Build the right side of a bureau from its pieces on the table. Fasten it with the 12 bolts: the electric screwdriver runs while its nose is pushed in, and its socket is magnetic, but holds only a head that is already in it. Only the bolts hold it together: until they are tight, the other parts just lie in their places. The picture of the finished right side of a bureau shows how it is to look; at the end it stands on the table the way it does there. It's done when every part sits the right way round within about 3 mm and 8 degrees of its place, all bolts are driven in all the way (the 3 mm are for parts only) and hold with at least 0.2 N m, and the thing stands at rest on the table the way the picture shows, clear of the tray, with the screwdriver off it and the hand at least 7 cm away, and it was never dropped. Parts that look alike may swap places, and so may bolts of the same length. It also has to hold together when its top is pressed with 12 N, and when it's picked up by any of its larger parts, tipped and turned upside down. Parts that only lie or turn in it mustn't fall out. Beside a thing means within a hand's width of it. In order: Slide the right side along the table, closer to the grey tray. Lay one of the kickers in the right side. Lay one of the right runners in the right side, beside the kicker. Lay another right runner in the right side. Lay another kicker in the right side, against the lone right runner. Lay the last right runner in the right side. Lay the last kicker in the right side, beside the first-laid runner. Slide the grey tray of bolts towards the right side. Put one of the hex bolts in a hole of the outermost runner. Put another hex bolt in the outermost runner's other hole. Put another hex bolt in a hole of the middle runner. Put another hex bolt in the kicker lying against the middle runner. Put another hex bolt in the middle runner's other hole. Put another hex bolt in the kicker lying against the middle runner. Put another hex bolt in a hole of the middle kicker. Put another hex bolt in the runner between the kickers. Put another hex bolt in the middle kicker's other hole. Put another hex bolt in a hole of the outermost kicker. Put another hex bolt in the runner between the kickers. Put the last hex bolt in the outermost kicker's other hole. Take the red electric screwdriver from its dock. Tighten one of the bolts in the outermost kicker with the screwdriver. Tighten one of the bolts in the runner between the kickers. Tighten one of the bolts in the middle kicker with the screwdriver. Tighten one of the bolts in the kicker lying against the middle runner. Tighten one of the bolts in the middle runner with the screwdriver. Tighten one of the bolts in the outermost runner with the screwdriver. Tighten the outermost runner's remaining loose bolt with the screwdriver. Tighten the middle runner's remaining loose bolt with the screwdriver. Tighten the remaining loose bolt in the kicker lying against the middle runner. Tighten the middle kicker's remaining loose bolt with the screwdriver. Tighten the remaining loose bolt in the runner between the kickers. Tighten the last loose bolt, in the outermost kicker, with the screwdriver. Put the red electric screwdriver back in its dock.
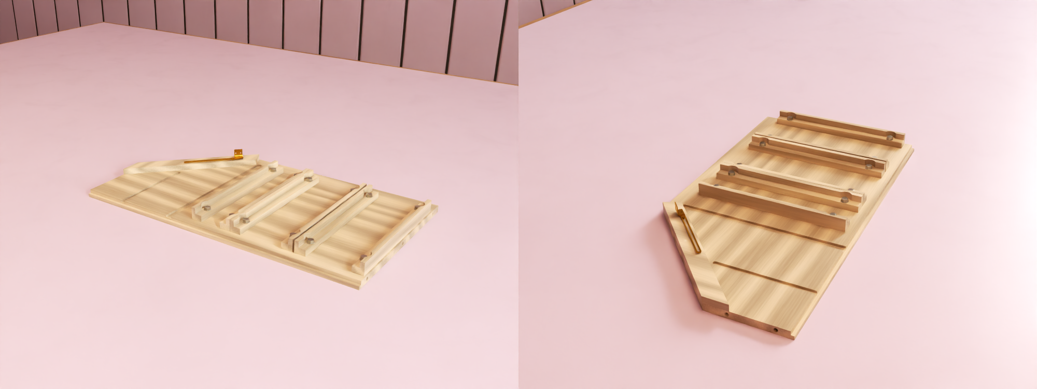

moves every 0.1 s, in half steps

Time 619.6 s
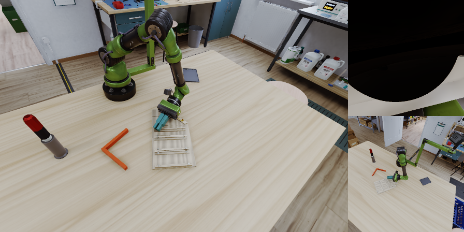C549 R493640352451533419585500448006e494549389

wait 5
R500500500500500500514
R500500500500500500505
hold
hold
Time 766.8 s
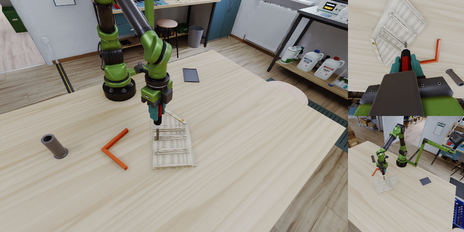C549 R495606342500600499443499418029e451520400

R499502504
R499502504
R499500504
R499500504
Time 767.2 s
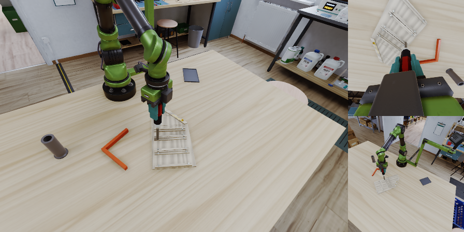C549 R495605343500600499443499418029e451520401

R499500504
R499498502
R500496502
hold
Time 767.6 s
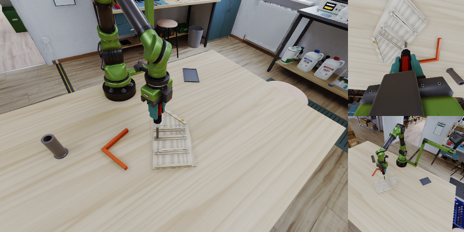C549 R495605343500600501443500418029e451520401

hold
hold
hold
hold
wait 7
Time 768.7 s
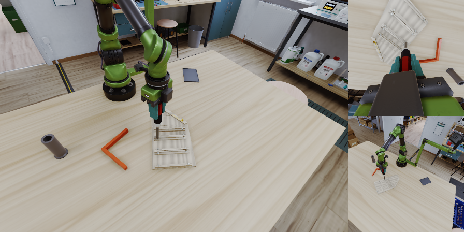C549 R495605343500600501443500418029e451520400

R500494500
R500492500
R502488500
R503486497
